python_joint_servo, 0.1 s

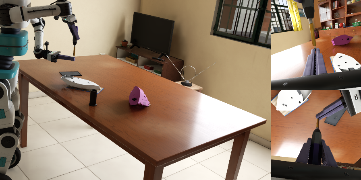R joints 102 -6 -89 89 -104 81 -109, 445 167 308, 41 20 -89, -44 90 0, 29. L joints 44 59 -113 119 -76 -69 -53, 431 164 154, 93 -37 0, -37 -93 0, 2. Torso joints 406. Base. Camera 335 -2084 726, 24 92 -32, 97 -21 12
right.servo_j([1.772, -0.112, -1.545, 1.550, -1.819, 1.416, -1.896])
right.gripper.move(0.029)
left.servo_j([0.763, 1.025, -1.978, 2.071, -1.335, -1.212, -0.932])
left.gripper.move(0.002)
torso.move(0.406)
base.move(0.000, 0.000, 0.000)

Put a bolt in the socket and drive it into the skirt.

right.servo_j([1.773, -0.111, -1.543, 1.552, -1.818, 1.417, -1.895])
right.gripper.move(0.019)
left.servo_j([0.768, 1.036, -1.974, 2.086, -1.334, -1.208, -0.939])
left.gripper.move(0.005)
